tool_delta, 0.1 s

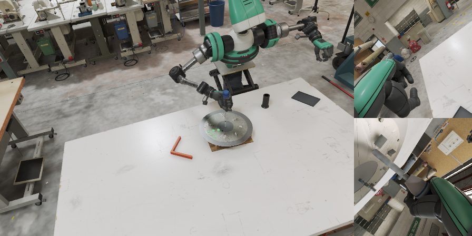R 180 892 1051, 17 9 -98, 98 13 18, 0, tips 35 64 103, 20 37 69, 5 36 68, -9 32 64, -22 30 62. L 755 794 1280, 11 91 -41, -23 42 87, 2, tips 17 -34 106, 18 -60 108, 7 -43 74, -10 -40 66, -21 -39 59. Base. Camera 1064, -8 66 75, 99 13 0

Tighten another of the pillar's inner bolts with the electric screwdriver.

R504501500500499499500t499502499i501506487m499507489r499510491l500509487 L501499500500500500501t500500500i500500500m500500500r500499500l500500500 B500500500
